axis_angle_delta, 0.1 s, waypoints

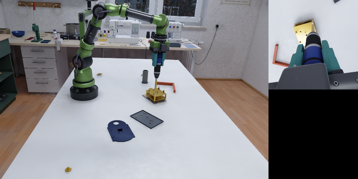R 422 -105 244, -1 -1 -100, -93 -38 1, 35. Camera 222 -1189 571, 7 91 -41, 100 -5 4

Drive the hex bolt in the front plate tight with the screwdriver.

position: 0.1 -0.1 0.1; rotation: 0.95 -0.22 0.22 0.7; gripper: 0.0
